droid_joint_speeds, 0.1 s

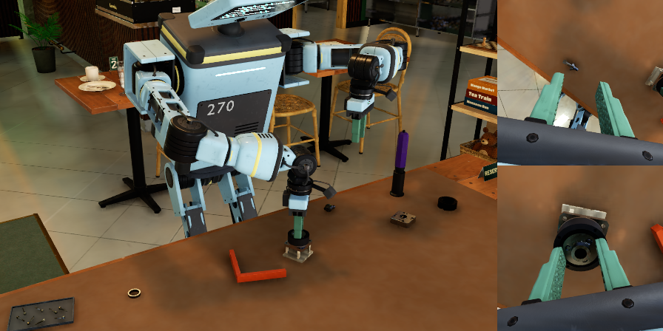R joints 97 12 -100 83 80 -76 25, 479 -17 80, 0 0 -100, 74 -67 0, 36. L joints 112 58 -85 123 95 -95 95, 398 252 279, 0 0 -100, 50 -87 0, 38. Torso joints 465. Camera 1559 -826 870, -78 47 -40, 52 86 -1

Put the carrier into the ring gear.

[0.00, 0.00, 0.00, 0.00, 0.00, 0.00, 0.00, 0.63, 0.00, 0.00, 0.00, 0.00, 0.00, 0.00, 0.00, 0.66, 0.000]
